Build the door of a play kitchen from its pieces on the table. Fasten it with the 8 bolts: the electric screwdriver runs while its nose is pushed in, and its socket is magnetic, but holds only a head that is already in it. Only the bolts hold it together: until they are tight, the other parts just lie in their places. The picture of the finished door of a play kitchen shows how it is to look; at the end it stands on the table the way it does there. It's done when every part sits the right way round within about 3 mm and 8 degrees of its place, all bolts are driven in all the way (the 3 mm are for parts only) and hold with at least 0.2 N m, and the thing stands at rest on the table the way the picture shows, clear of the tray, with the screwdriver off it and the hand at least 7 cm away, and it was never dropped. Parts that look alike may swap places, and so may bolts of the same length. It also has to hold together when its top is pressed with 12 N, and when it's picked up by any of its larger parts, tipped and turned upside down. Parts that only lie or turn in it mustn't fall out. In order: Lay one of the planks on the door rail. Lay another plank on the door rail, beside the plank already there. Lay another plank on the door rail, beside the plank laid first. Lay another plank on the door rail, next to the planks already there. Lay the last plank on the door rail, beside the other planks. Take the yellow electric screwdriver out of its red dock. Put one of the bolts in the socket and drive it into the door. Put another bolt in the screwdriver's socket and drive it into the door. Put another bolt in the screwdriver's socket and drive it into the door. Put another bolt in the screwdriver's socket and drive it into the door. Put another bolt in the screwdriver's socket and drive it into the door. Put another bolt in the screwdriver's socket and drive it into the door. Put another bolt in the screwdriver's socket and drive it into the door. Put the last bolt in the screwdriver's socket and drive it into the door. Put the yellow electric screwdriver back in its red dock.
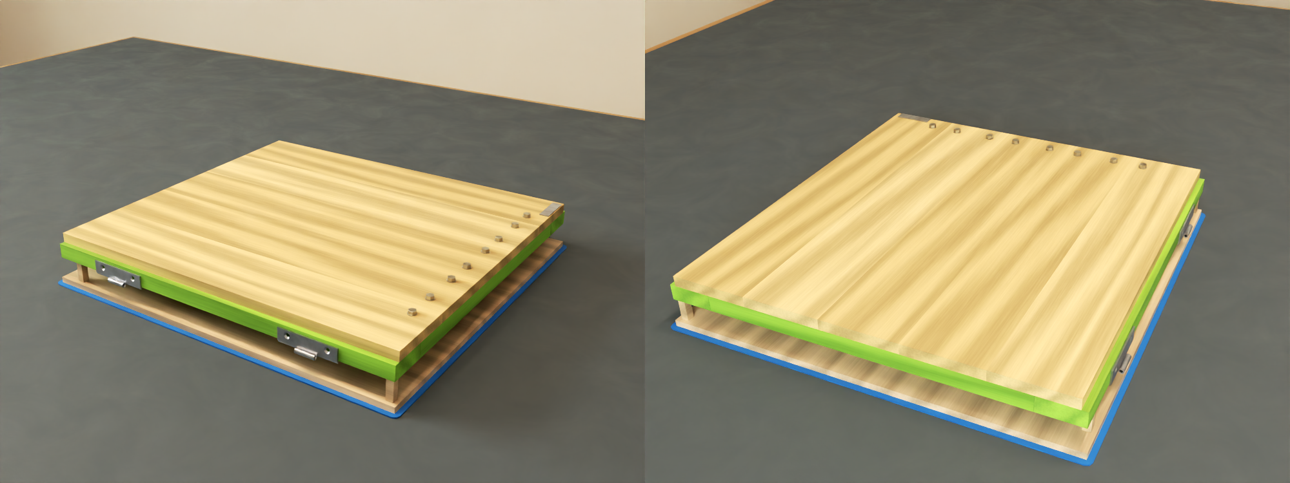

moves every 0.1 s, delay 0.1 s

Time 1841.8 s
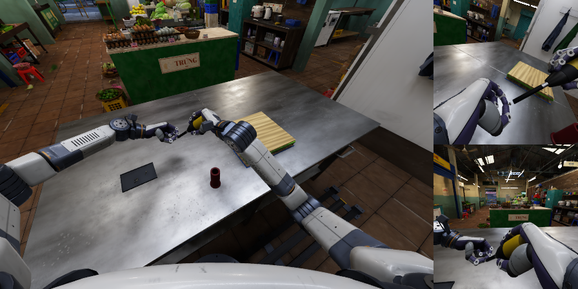C548 R476594356429567523491459591027t515524624i524565625m506567625r490543556l478542551e569621285 L454620364577557473466501406000t518460606i520447607m507455564r490458558l478459552e375576282 E500548

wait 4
Rt504529490
hold
hold
Lt501496498
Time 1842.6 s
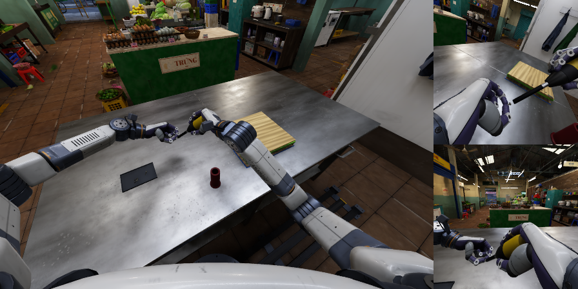C548 R476594356429567523491459591027t515524624i524565625m506566625r490543556l478542551e569621285 L454620364577557473466501406000t518460606i520447607m507455564r490458558l478459552e375576282 E500548

hold
hold
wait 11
Lt502497498
hold
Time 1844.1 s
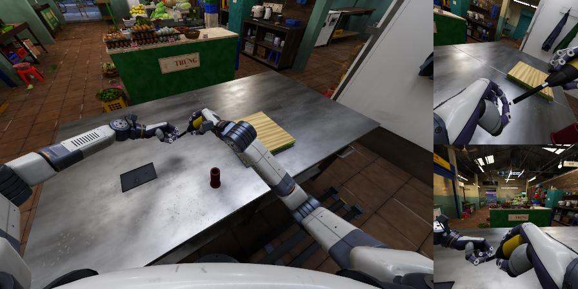C548 R476594356429567523491459591027t515524624i524565625m506566625r490543556l478542551e569621285 L454620364577557473466501406000t518459606i520447607m507455564r490458558l478459552e375576282 E500548

hold
hold
Li500503499
hold
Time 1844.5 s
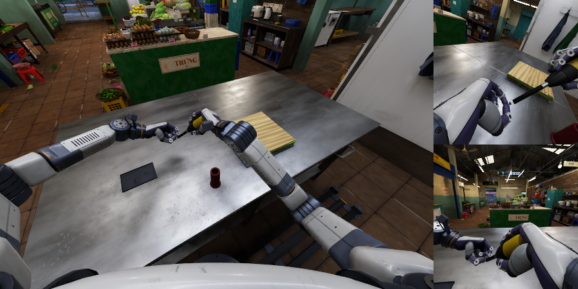C548 R476594356429567523491459591027t515524624i524565625m506566625r490543556l478542551e569621285 L454620364577557473466501406000t519460606i520447607m507455564r490458558l478459552e375576282 E500548

hold
Lt500496498
hold
hold
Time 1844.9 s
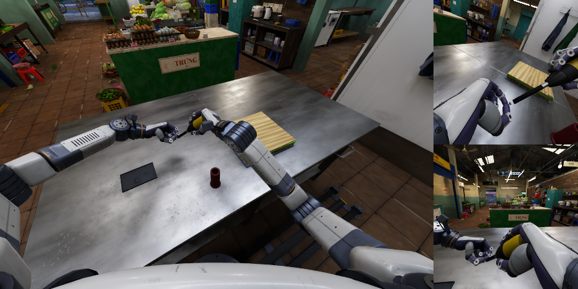C548 R476594356429567523491459591027t515524624i524565625m506566625r490543556l478542551e569621285 L454620364577557473466501406000t519460606i519447607m507455564r490458558l478459552e375576282 E500548

hold
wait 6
Lt499496498
hold
hold
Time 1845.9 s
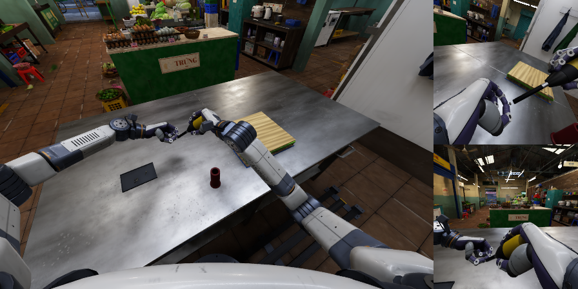C548 R476594356429567523491459591027t515524624i524565625m506566625r490543556l478542551e569621285 L454620364577557473466501406000t519460606i519447608m507455564r490458558l478459552e375576282 E500548

hold
hold
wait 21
Rt504529490
hold
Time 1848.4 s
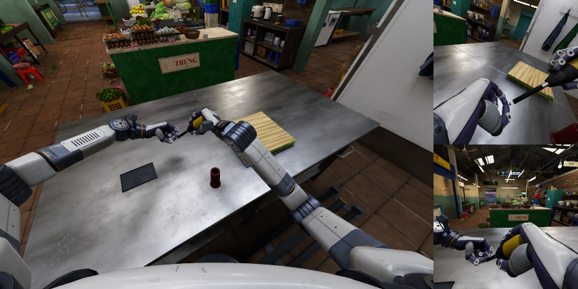C548 R476594356429567523491459591027t515524624i524565625m506566625r490543556l478542551e569621285 L454620364577557473466501406000t518460606i519447608m507455564r490458558l478459552e375576282 E500548

hold
hold
hold
hold
hold
hold
hold
hold
hold
hold
hold
hold
hold
hold
Lt500497498
hold
hold
hold
hold
hold
hold
hold
hold
hold
hold
Rt503530490
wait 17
Li501503497
hold
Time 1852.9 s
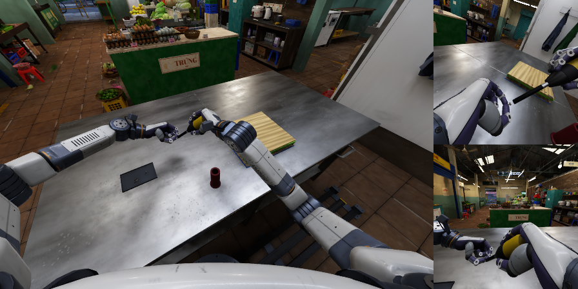C548 R476594356429567523491459591027t516524624i524565625m506566625r490543556l478542551e569621285 L454620364577557473466501406000t518460606i519447608m507455564r490458558l478459552e375576282 E500548

hold
Rt502529490 Li500503498
hold
hold
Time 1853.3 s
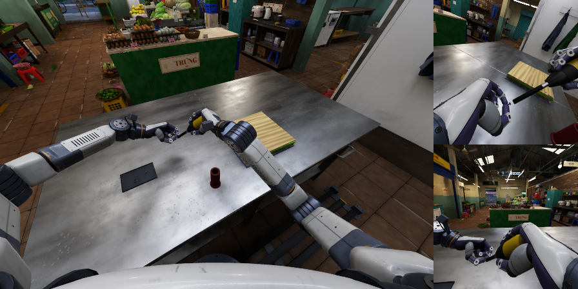C548 R476594356429567523491459591027t516524624i524565625m506566625r490543556l478542551e569621285 L454620364577557473466501406000t518460606i519447607m507455564r490458558l478459552e375576282 E500548

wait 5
Rt503530490
hold
L500499500500499503500
L500497499499497510500
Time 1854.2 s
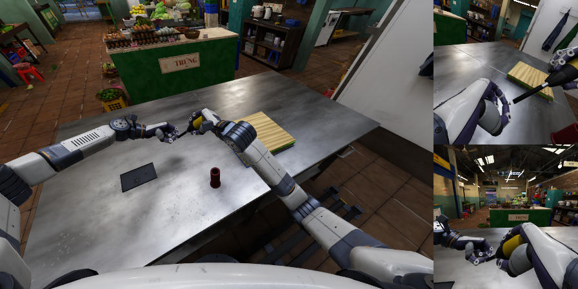C548 R476594356429567523491459591027t515524624i524565625m506566625r490543556l478542551e569621285 L454621364577558473466501406000t518460606i519447607m507455564r490458558l478459552e376576282 E500548

L501495498499495513500
L502495498500496509500
hold
L501498500
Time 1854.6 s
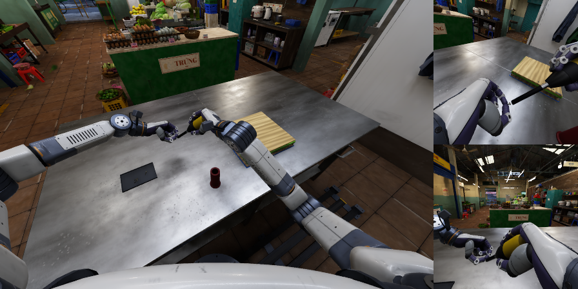C548 R476594356429567523491459591027t515524624i524565625m506566625r490543556l478542551e569621285 L454619364570567476471496404000t518460606i519447607m507455564r490458558l478459552e374569282 E500548

Rt504530490 L501498500
L502498499
L502498497
L502498496
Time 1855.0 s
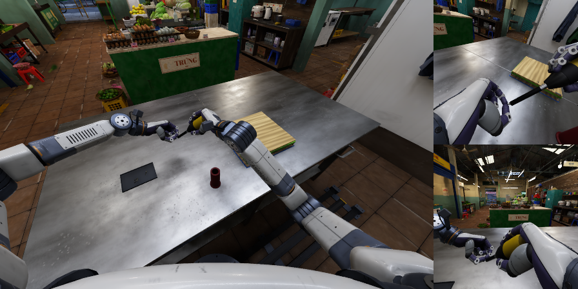C548 R476594356429567523491459591027t516524624i524565625m506566625r490543556l478542551e569621285 L454619363570567476471496404000t518460606i519447607m507455564r490458558l478459552e373569282 E500548

L502498496
L502498499
Rm500488495 L503498502i501504498
L504498504
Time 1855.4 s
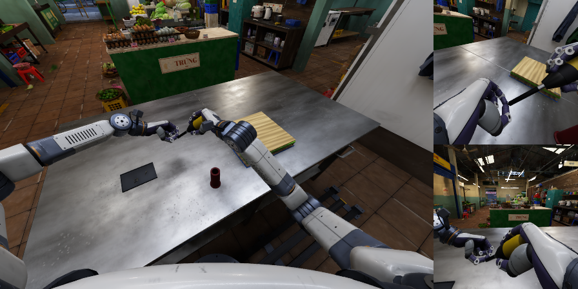C548 R476594356429567523491459591027t516524624i524565625m506566625r490543556l478542551e570621285 L455618363570567476471496404000t518460606i519446607m507455564r490458558l478459552e373568282 E500548

L504499503
L502499499
L501499496
L500499495
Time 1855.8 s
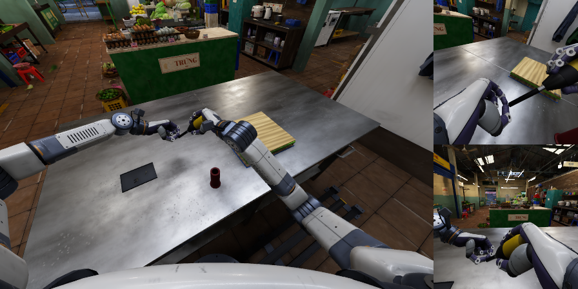C548 R476594356429567523491459591027t516524624i524565625m506566625r490543556l478542551e570620285 L456618363570567476471496404000t517460606i519446607m507455564r490458558l478459552e374568282 E500548

Ri498488496 L501499496
Rt503530490 L502499499
L503500501
L504500503
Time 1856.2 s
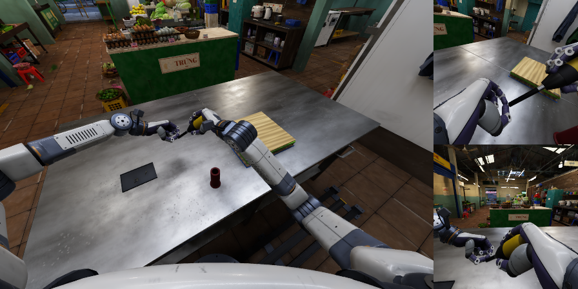C548 R476594356429567522491460591027t516524624i524565625m506566625r490543556l478542551e570620285 L456618363570567476472496404000t517460606i519446607m507455564r490458558l478459552e374568282 E500548

L503500503
L502499500
L501499496
L500499494
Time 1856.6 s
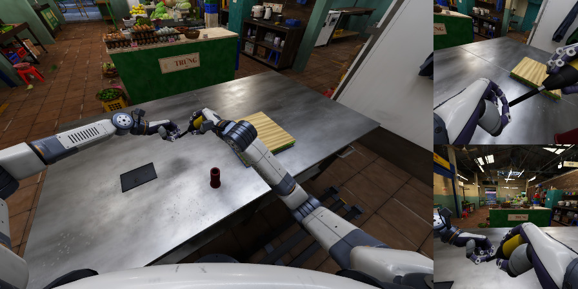C548 R476594356429567523491459591027t515524624i524565625m506566625r490543556l478542551e570620285 L456618363570567476472496404000t517460606i519446607m507455564r490458558l478459552e374568282 E500548

L499499494
Lt501497499
R499500501501500501500 L501500498
hold
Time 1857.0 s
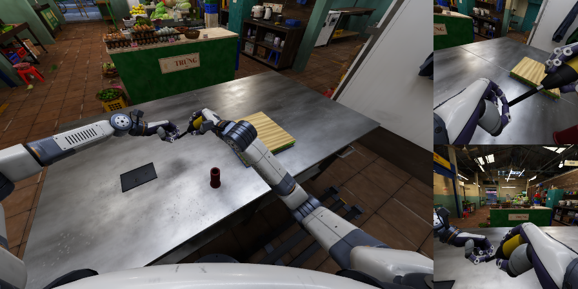C548 R476594356429567522490460591027t516523624i524565625m506566625r490543556l478542551e570620285 L455618362570567476472496404000t517459606i519446608m507455564r490458558l478459552e373568282 E500548

L502500498
hold
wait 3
Le515573483
hold
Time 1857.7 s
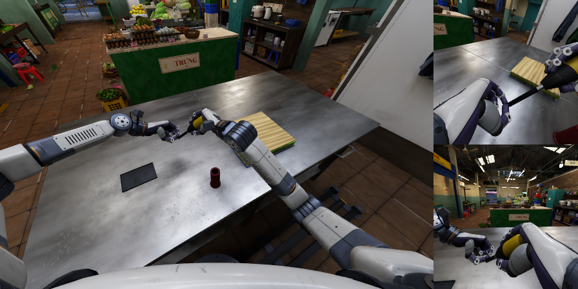C548 R476594356429567522490460591027t516523624i524565625m506566625r490543556l478542551e570620285 L456618362570567476471496404000t517459606i519446608m507455564r490458558l478459552e374572281 E500548

Ri498489497
Rm500489496 L493502500
hold
hold
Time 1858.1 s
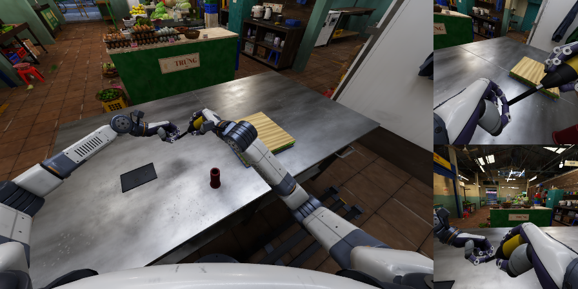C548 R476595356429567522490460591027t515523624i523565625m506566625r490543556l478542551e570620285 L456618362570567476472496404000t517459606i519446608m507455564r490458558l478459552e377587277 E500548

hold
hold
hold
hold
Lt502497499
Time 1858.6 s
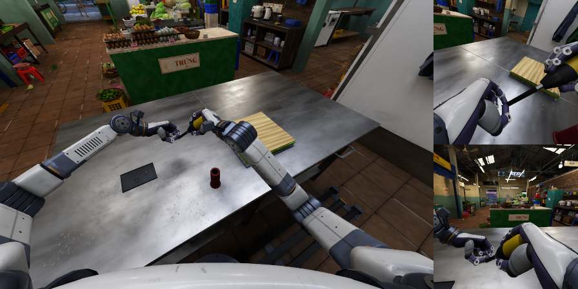C548 R476595356429567522490459591027t515523624i523565625m506566625r490543556l478542551e570621285 L456618362570567476472496404000t517459606i519446608m507455564r490458558l478459552e377587277 E500548

hold
hold
hold
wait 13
L502499500t502494497i501507496m500500501
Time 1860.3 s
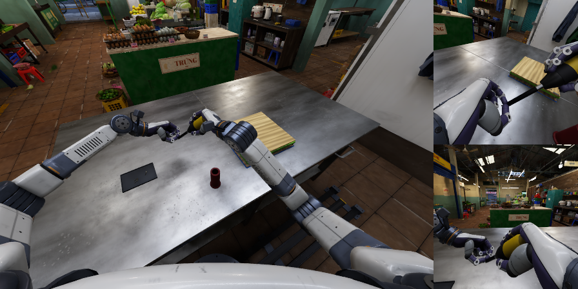C548 R476595356429567522490459591027t515523624i523565625m506566625r490543556l478542551e570621285 L456618362570567476472496404000t517459606i519446608m507455564r490458558l478459552e377587277 E500548

L502499502t503491495i502511494
L503498502i502511493m500500499r500499499l500500499
Rm499488496 L505496500t503490494r500499498
L505495498499500501500
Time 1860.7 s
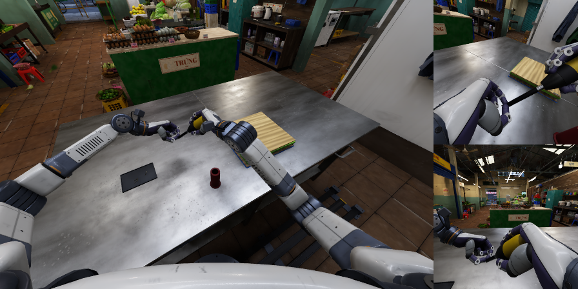C548 R476594356429566523491459591027t515523624i523565625m506566625r490543556l478542551e570621285 L456618363570568476472496404000t517459606i519446608m507455564r490457557l478459552e377587278 E500548

L505495498499499502500
L504496498499498503500l500499499
L503496498499497504500
L503496499m500500499
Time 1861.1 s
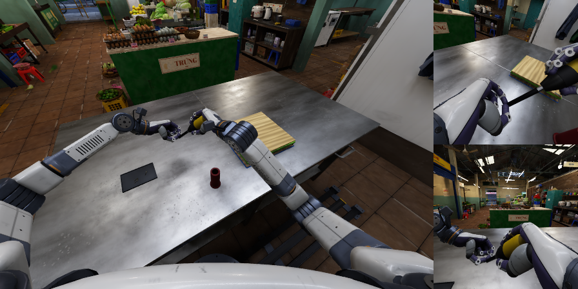C548 R476594356429566523491459591027t516523624i523565625m505566625r490543556l478542551e570621285 L457617363568570477475493404000t517459606i520446608m507455563r490457556l478458551e377585278 E500548

L503497499501500500500
L503498499501502497500
L503498499501503495500
L503498499502503496500
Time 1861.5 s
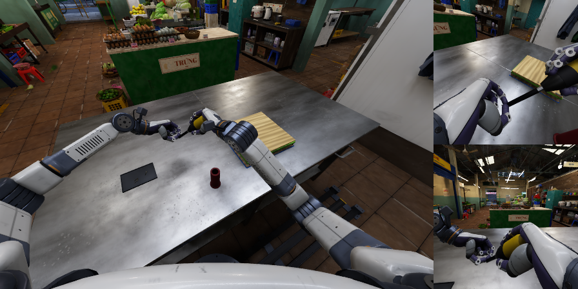C548 R476594356429566523491459591027t516523624i523565625m505566625r490543556l478542551e570621285 L457617363569568476473494404000t517459606i520446608m507455562r490457556l478458551e377586278 E500548

hold
L503497499
hold
Rt503530490
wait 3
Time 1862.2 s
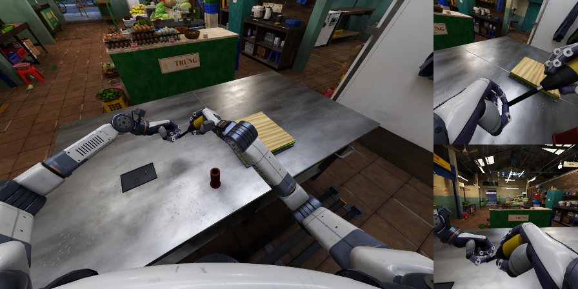C548 R476594356429566523491459591027t515523624i523565625m505566625r490543556l478542551e570621285 L457617363570568476472495404000t517459606i520446608m507455562r490457556l478458551e377587278 E500548

Rt502530490
L503497499500501499500t504491495
L504497498
L504497498500501500500
Ri499489497 L503497498500500502500
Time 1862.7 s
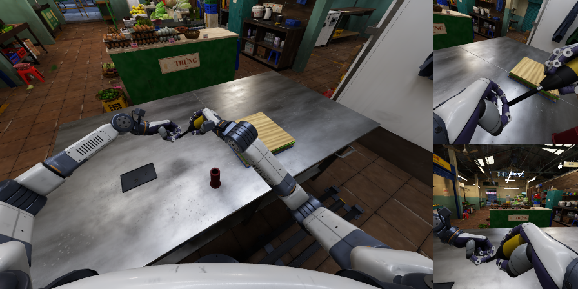C548 R476594356429566523491459591027t515523624i523565625m505566625r490543556l478542551e570621285 L457617363570567476472495404000t517459606i520446608m507455562r490457556l478458551e377587278 E500548

L503496499499498504500
L503496499499497504500
L503497498500498503500
hold
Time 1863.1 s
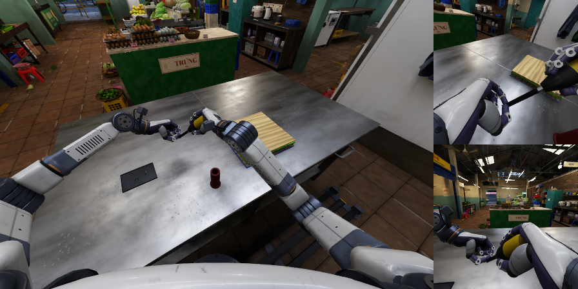C548 R476594356429566523491459591027t515523624i524565625m505566625r490543556l478542551e570621285 L457617363567571477475493403000t517459606i520446608m507455562r490457556l478458551e377585279 E500548

L503497499501502497500
L503498499502504494500
L503498499501504495500
hold
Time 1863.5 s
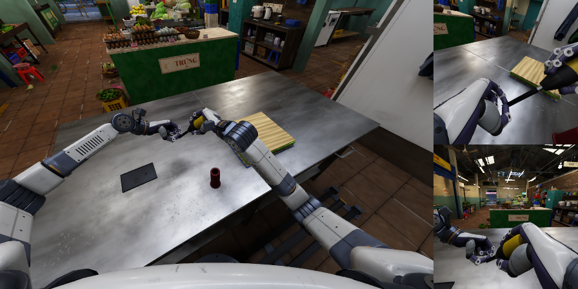C548 R476594356429566523491459591027t515523624i524565625m505566625r490543556l478542551e570621285 L457617363570568476471495404000t518459606i520446608m507455562r490457556l478458551e377587278 E500548

hold
L504497499501500499500
hold
hold
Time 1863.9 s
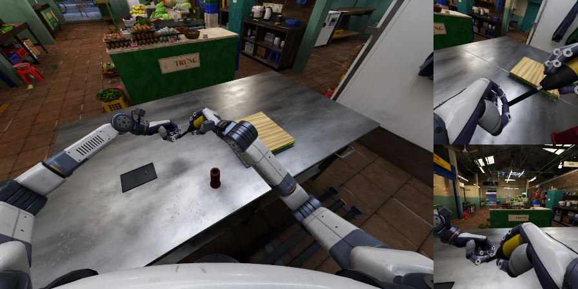C548 R476594356429566523491459591027t515523624i524565625m505566625r490543556l478542551e570620285 L457617363570567476471496404000t518459606i520446608m507455562r490457556l478458551e377587278 E500548

hold
Li502511492
hold
Rt503530490
hold
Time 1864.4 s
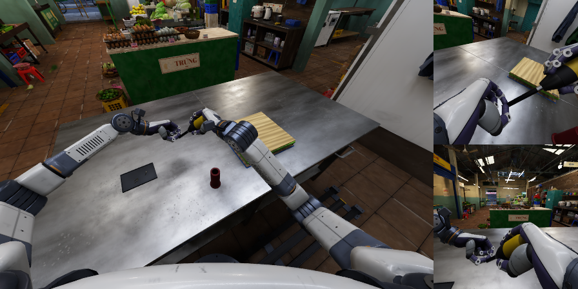C548 R476594356429566523491459591027t515523624i524565625m505566625r490543556l478542551e570621285 L457617363570567476471496404000t517459606i519446608m507455562r490457556l478458551e377587278 E500548

hold
hold
hold
hold
hold
Rt504530490
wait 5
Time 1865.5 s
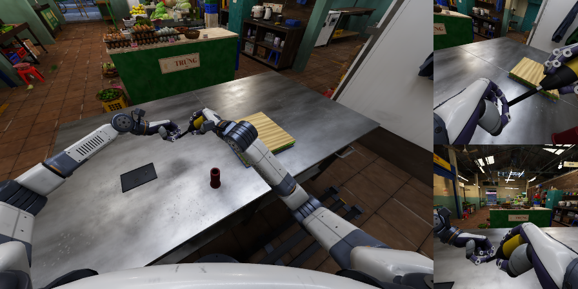C548 R476594356429566523491459591027t515523624i524565625m505566625r490543556l478542551e570621285 L457617363570567476471496404000t517459606i519446608m507455562r490457556l478458551e377587278 E500548

hold
hold
hold
hold
hold
hold
hold
Lt505491495
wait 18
Rm501489496
hold
hold
hold
hold
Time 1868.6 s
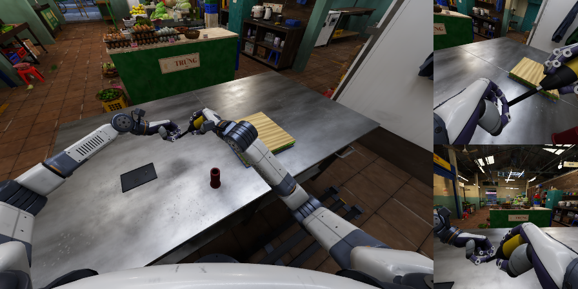C548 R476594356429567523491459591027t515523624i524565625m506566625r490543556l478542551e570620285 L457617363570567476471496404000t517459606i519446608m507455562r490457556l478458551e377587278 E500548

hold
hold
hold
Lt505491496
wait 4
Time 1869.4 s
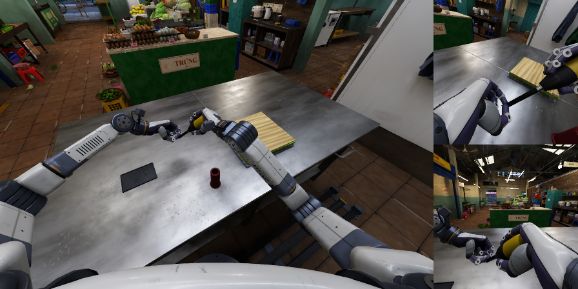C548 R476594356429567523491459591027t515523624i524564625m506566625r490543556l478542551e570620285 L457617363570567476471496404000t517459606i519446608m507455562r490457556l478458551e377587278 E500548

hold
hold
hold
hold
hold
Rt504530489i498489496
hold
hold
hold
Ri498489497
hold
hold
Rt504530490
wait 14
Lt506490495
hold
Rt504530490
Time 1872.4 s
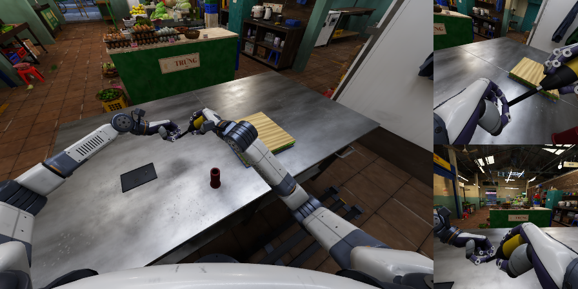C548 R476594356429567523491459591027t516523624i524565625m506566625r490543556l478542551e570621285 L457617363570567476471496404000t517459606i519446608m507455562r490457556l478458551e377587278 E500548

hold
hold
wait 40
Rm499488495
hold
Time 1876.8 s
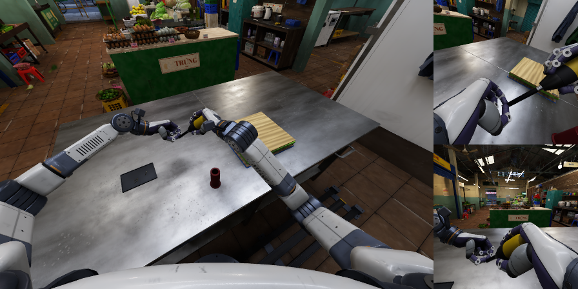C548 R476594356429567523491459591027t516523624i524565625m506566625r490543556l478542551e570620285 L457617363570567476471496404000t517459606i519446608m507455562r490457556l478458551e377587278 E500548

hold
Rm500489496
hold
hold
hold
hold
Rt503530490
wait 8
Rt502530490
hold
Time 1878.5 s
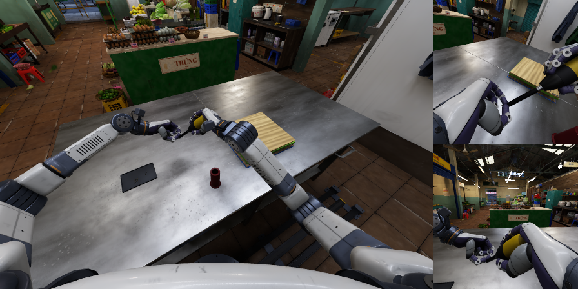C548 R476594356429566523491459591027t516523624i524565625m505566625r490543556l478542551e570621285 L457617363570567476471496404000t517459606i519446608m507455562r490457556l478458551e377587278 E500548

hold
hold
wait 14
Li502510493
hold
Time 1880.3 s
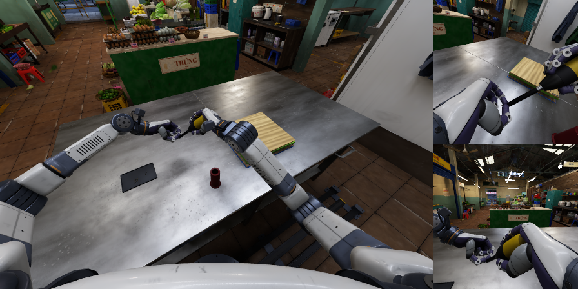C548 R476594356429566523491459591027t515523624i524565625m505566625r490543556l478542551e570621285 L457617363570567476471496404000t517459606i519446608m507455562r490457556l478458551e377587278 E500548

Li502511492
hold
hold
hold
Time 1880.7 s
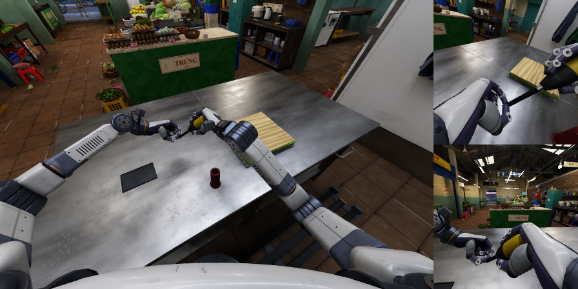C548 R476594356429566523491459591027t515523624i524565625m505566625r490543556l478542551e570621285 L457617363570567476471496404000t518459606i520446608m507455562r490457556l478458551e377587278 E500548

Lt505490494
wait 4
Lt504492495i501509494
Lt504494496i501508495
L502498499t503495497i501507496
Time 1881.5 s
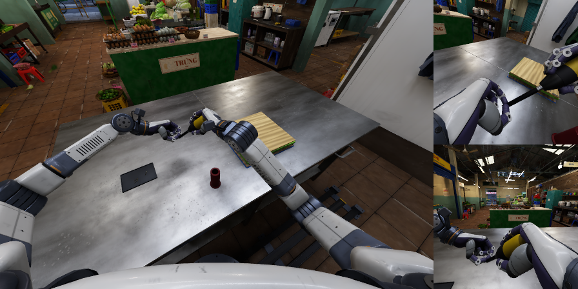C548 R476594356429566523491459591027t515523624i524565625m505566625r490543556l478542551e570620285 L457617363570567476471496404000t517459606i519446608m507455562r490457556l478458551e377587278 E500548

L502499499500500500500i501506496
L501499499t503496498i501505497
L501499499
L501499499
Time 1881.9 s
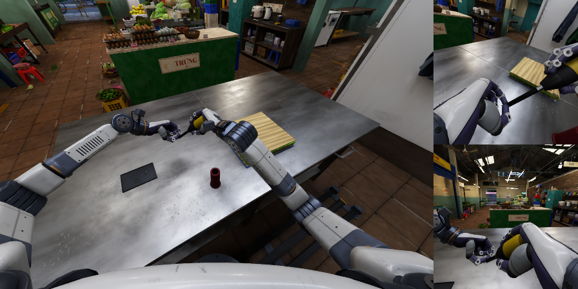C548 R476594356429566523491459591027t515523624i524565625m505566625r490543556l478542551e570621285 L456618363570567476472496404000t517459606i519446608m507455562r490457556l478458551e377587278 E500548

L501499500
L501499500i501504497m500500501
L501500500l501501501
L500500499
